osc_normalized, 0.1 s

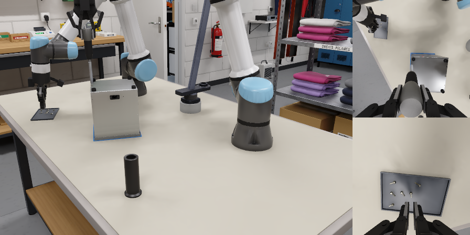R 563 -376 814, 7 -7 -100, 41 91 -4, 8. L 446 -78 1143, 1 0 -100, -92 39 -1, 34. Camera 964 1124 1275, -58 -74 -35, -79 62 0

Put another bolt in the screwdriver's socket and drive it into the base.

[0.000, 0.000, 0.000, 0.000, 0.000, 0.000, 0.79, 0.000, 0.000, -0.007, 0.000, 0.000, 0.000, 0.43]
